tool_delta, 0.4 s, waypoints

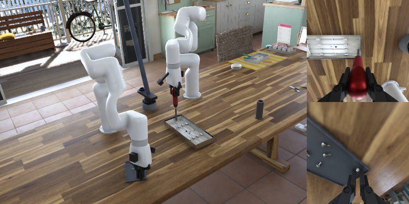R -136 889 1013, -7 98 -21, 82 -6 -57, 8. L 65 706 1483, 0 100 -2, -50 1 87, 35. Camera 920, -4 46 89, 100 8 0

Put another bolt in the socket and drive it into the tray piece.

R500500500500500500501 L500500503500500500465
